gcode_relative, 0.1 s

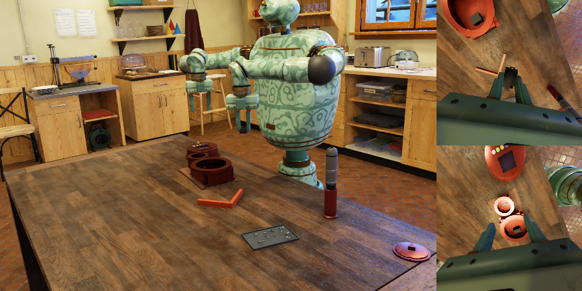R 379 -199 278, 0 0 -100, -94 34 0, 60. L 410 157 259, 0 1 -100, -68 73 1, 24. Base. Camera 1225 1282 615, -51 -81 -29, -84 54 -6

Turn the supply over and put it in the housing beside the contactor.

T2 G91 G1 X0.0 Y0.0 Z0.0 A0.0 B0.0 C0.0 S0.0
M100 (base) 0.2 -4.6 0.0
